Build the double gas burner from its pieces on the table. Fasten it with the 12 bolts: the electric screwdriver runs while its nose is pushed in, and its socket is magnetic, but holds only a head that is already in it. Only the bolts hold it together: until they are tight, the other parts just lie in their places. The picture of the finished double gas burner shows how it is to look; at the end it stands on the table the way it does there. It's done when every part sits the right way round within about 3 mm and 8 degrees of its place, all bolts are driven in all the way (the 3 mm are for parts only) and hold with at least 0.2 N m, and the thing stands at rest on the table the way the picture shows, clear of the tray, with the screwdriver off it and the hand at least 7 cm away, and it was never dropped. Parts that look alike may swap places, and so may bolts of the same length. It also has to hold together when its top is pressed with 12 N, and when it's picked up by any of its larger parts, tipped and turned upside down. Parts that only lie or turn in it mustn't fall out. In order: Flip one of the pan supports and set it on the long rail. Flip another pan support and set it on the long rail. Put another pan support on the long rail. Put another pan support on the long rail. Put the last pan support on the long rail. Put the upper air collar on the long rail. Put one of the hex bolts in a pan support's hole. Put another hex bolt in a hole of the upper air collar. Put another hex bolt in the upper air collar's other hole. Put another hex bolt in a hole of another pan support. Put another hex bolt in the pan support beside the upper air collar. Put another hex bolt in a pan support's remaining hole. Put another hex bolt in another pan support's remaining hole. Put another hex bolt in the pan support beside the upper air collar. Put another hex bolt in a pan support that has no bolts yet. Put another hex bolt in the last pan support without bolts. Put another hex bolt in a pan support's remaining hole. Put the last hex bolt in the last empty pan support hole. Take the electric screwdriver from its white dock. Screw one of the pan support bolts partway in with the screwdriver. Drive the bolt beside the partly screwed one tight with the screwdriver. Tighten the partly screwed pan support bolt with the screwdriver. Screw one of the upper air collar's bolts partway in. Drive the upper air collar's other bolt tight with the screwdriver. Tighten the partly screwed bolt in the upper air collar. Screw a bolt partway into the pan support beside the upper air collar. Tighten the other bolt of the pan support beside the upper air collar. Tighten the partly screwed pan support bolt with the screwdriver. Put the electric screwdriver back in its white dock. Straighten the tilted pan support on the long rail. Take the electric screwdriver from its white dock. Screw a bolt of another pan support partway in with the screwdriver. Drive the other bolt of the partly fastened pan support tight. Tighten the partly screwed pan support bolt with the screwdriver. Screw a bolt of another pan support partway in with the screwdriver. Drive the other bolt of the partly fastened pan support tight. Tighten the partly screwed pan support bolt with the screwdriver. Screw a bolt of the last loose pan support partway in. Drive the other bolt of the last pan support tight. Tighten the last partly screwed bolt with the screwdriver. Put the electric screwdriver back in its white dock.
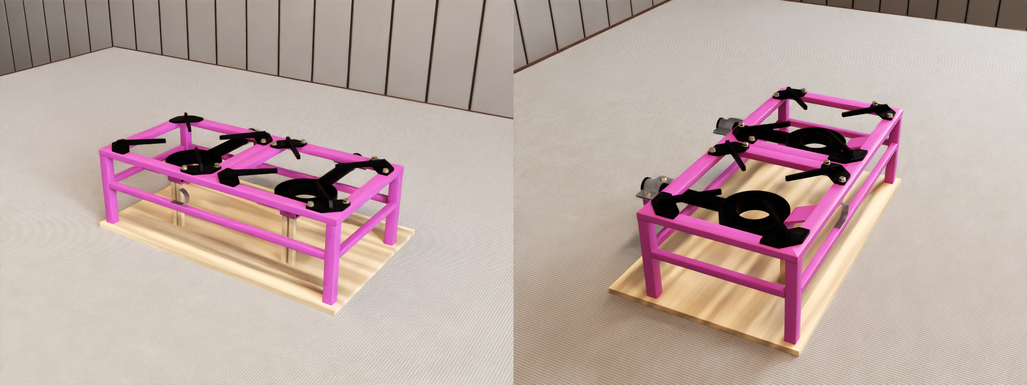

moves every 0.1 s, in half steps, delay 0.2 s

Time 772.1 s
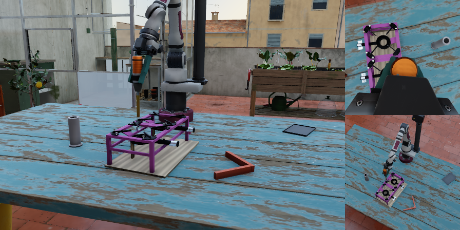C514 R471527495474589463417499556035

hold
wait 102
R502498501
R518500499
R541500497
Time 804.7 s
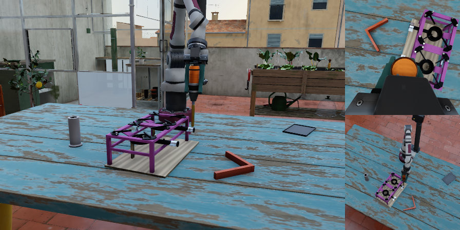C514 R520535492491590456402499518035

hold
hold
hold
hold
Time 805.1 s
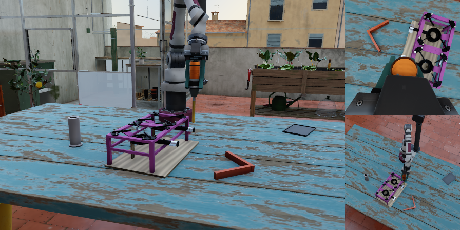C514 R520532492492590456402500518035

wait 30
R498498499500504500500
R492498494500510500500
R488498489500518500500
R485498484500526500500
R484500482500530500500
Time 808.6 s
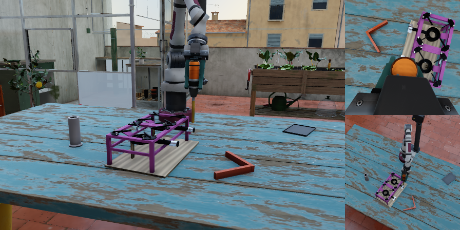C514 R520532492490590457402500522035

R484500480498532501500
R484500480499530502500
R482500482501528502500
R485502485498524501500
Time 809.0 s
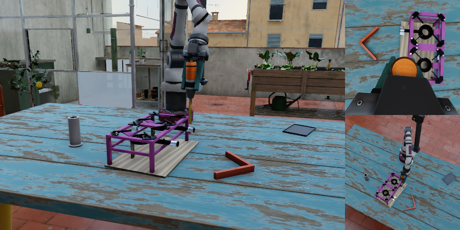C514 R517532488483590460408500540035

R491502490498520501500
R496502495500512500500
R499500498500504500500
hold
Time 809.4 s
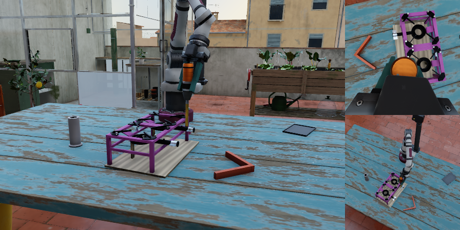C514 R513533485473589464419499559035

hold
hold
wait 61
R505500503
R512502507
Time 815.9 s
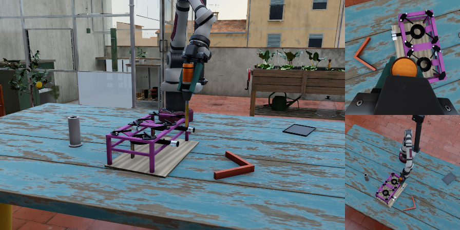C514 R513533484473589465420499560035

R515504508
R512504507
R509504504
R504504501
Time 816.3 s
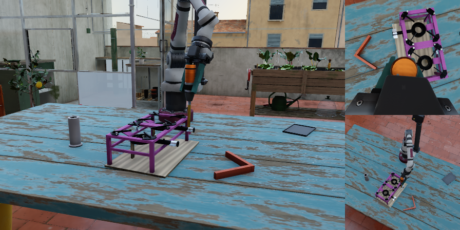C514 R515534486472589465420499560035

hold
hold
hold
hold
hold
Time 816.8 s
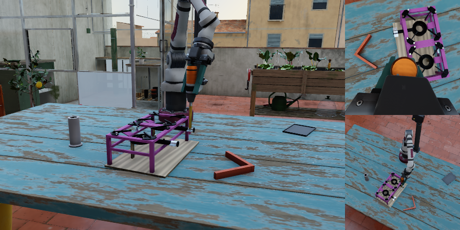C514 R516535486473589465420499560035

R500500500
R500504500
R498504501
hold
R500500500
R499500498
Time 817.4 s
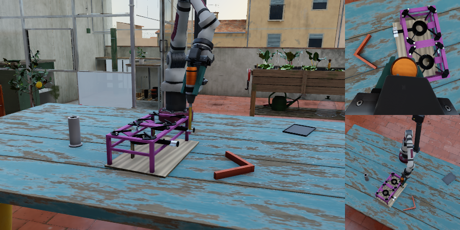C514 R516536486473589465420499560035

hold
hold
hold
hold
